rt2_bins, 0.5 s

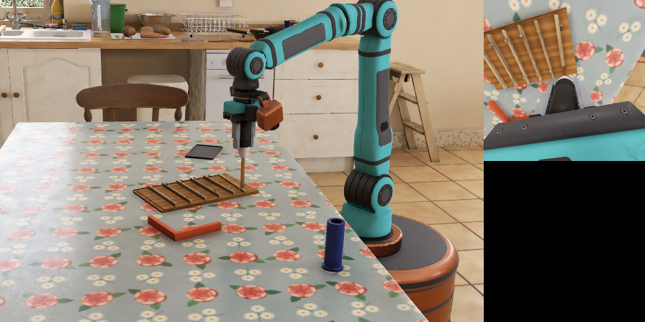R 657 -10 905, 0 0 -100, -99 14 0, 36. Base. Camera 1827 1266 1395, -64 -70 -30, -74 67 3

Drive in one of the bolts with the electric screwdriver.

0 128 128 127 128 128 128 194 128 128 128
